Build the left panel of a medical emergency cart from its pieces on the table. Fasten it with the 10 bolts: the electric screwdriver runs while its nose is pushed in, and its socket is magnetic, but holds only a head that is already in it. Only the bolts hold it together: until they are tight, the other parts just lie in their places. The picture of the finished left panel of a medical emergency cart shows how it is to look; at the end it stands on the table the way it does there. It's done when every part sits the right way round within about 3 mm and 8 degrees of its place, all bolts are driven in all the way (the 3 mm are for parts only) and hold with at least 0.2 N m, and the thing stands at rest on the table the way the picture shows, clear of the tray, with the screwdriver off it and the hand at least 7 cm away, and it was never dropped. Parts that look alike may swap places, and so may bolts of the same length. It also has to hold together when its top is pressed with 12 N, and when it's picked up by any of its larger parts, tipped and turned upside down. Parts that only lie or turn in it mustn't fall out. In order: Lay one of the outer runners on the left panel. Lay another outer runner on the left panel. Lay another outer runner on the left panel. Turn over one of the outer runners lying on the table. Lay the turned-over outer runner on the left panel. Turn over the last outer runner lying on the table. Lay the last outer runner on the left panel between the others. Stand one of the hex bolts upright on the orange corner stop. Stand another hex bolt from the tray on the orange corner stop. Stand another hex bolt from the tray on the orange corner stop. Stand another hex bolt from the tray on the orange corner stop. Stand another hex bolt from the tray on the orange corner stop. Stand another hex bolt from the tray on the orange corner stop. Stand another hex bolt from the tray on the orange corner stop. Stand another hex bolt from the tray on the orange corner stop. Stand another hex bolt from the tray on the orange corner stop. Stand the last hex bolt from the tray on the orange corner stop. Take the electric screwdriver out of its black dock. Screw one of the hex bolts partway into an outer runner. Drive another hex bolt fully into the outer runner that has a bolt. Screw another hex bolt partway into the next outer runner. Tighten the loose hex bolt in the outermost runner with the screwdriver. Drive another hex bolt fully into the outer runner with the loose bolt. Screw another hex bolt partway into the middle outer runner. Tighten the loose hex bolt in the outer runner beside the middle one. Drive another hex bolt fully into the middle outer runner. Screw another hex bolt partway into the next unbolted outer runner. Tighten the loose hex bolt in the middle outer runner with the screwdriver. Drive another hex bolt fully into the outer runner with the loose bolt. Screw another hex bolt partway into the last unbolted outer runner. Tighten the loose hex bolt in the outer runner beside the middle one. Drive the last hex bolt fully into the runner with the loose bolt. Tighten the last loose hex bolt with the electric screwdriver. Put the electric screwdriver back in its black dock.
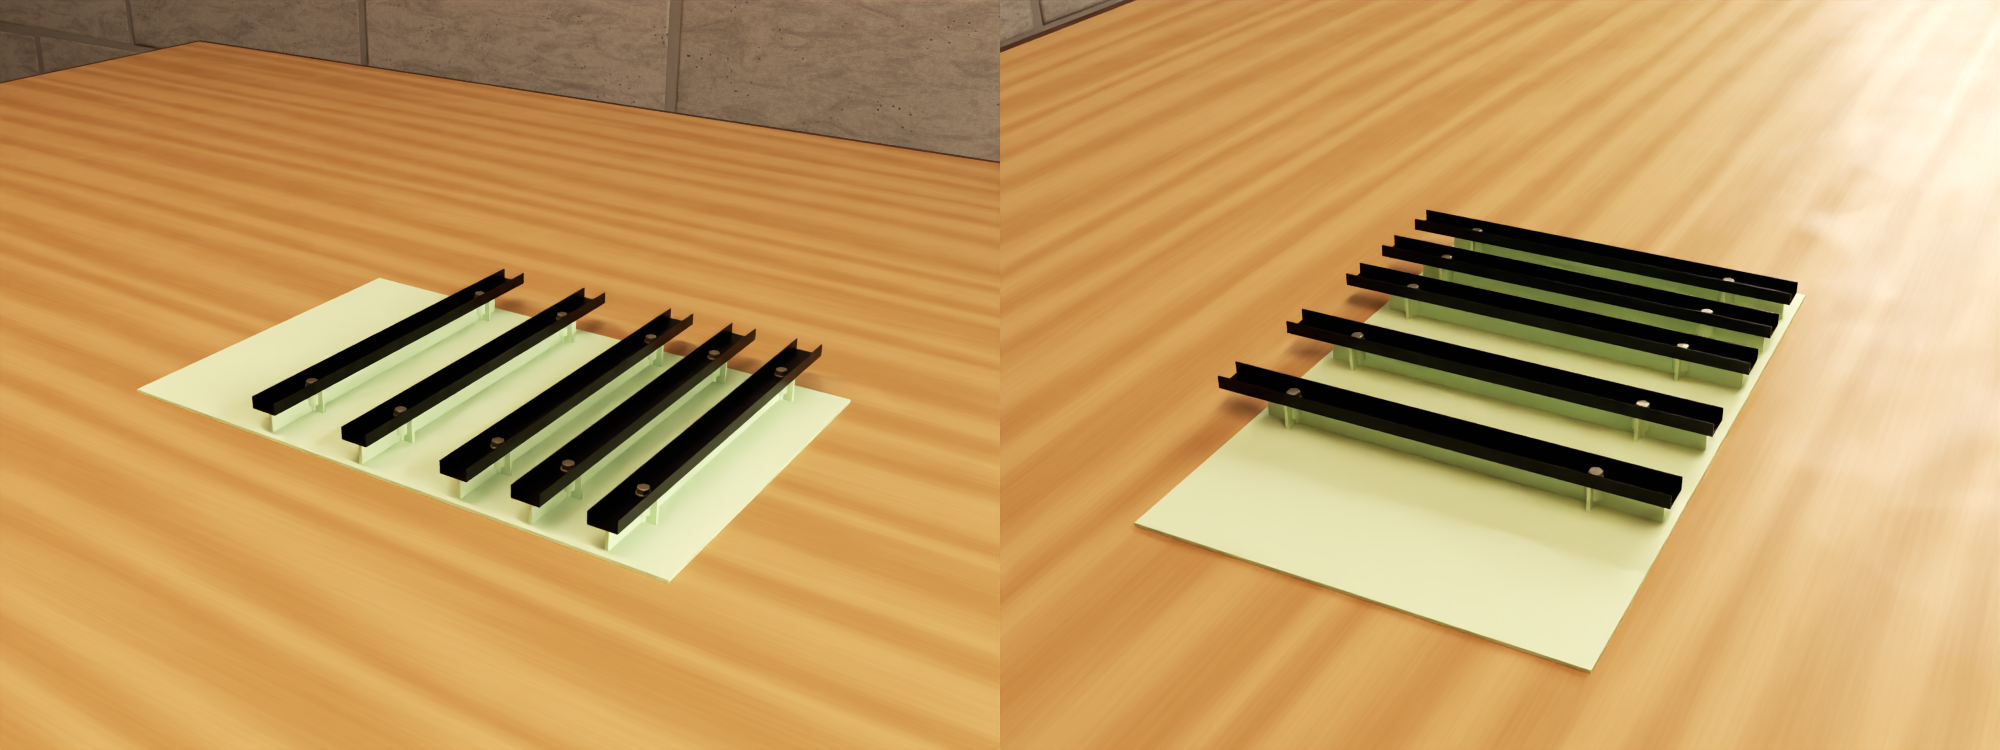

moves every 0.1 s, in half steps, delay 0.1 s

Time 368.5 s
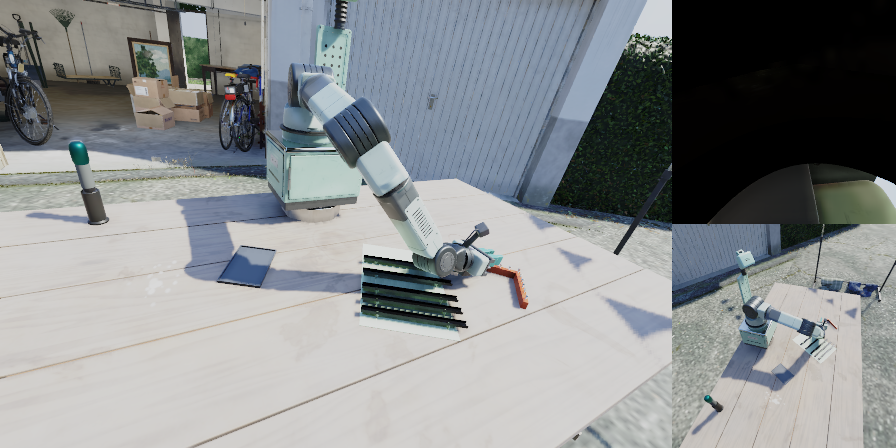C528 R617600412589519542457500590016e512526390

R500500500500500500497
hold
hold
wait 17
R498498499499500502500
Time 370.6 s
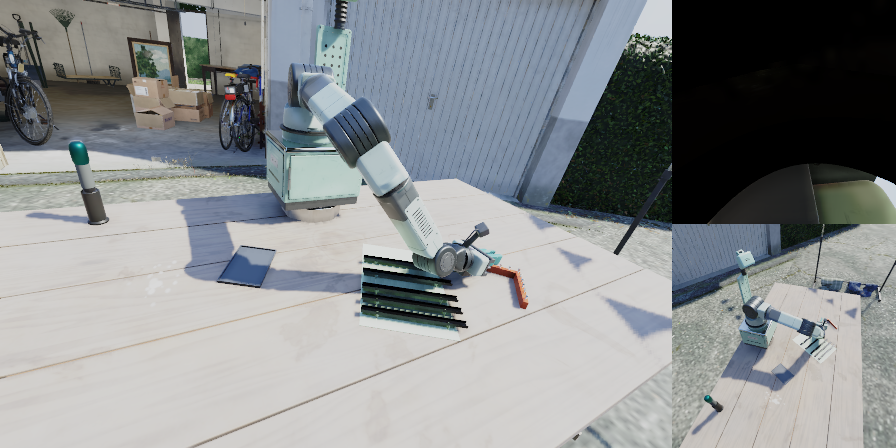C528 R617600412589519542457500590011e512526390

R493488496498500508500
R490480493493500519500
R494482490487500540500
R499490488479502559506
